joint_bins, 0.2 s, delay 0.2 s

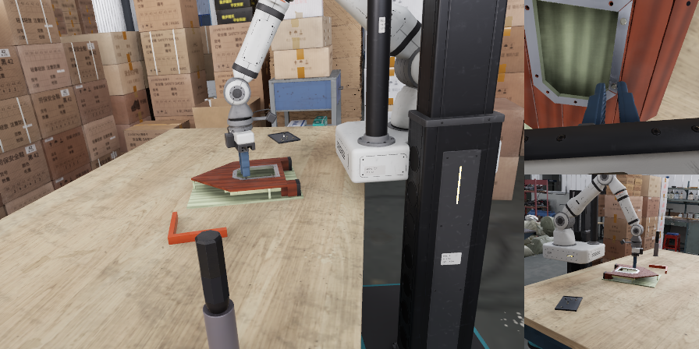R joints -95 40 112 -1 28 169, 16 491 66, 0 0 -100, -96 -28 0, 14. Torso joints 503. Base. Camera -1004 390 427, 94 5 -34, 2 -100 -8

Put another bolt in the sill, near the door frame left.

143 127 124 130 131 79 25 128 128 128 128
